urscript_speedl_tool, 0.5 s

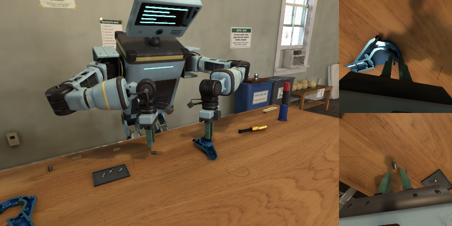R -87 324 686, 0 100 0, -13 0 -99, 26. L 158 350 780, -2 100 -2, 54 2 84, 18. Base. Camera 1143, -1 29 96, 100 5 0

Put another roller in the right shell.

speedl(in_tool([0.000, 0.000, 0.000, 0.00, 0.00, 0.00]), a=5) # right
rq_move(194) # right
speedl(in_tool([-0.001, 0.000, -0.025, 0.00, 0.00, 0.00]), a=5) # left
rq_move(213) # left
set_base([0.000, 0.000, 0.000])
